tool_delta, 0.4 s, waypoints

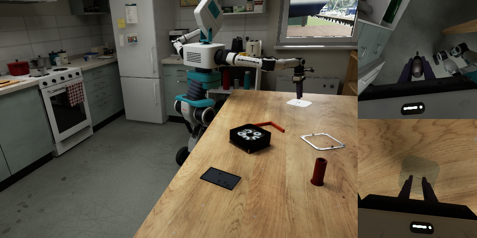R 877 600 1753, 13 99 -6, -67 4 -74, 32. L 240 388 2561, 1 100 0, 39 0 -92, 29. Base. Camera 650, -2 39 92, 100 5 0

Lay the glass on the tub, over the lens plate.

R502502505495485513500 L500500499500500500471 B500500500
